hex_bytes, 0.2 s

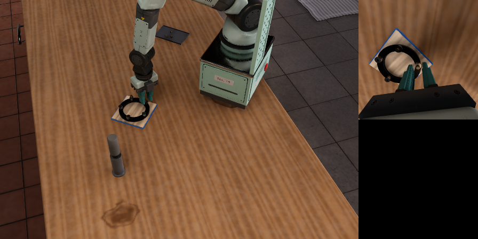R -129 1120 1099, 0 100 -1, 83 1 56, 24. Camera 1928, 0 75 66, 100 0 0

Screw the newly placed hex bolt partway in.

8228027E77DA7A1802BF6
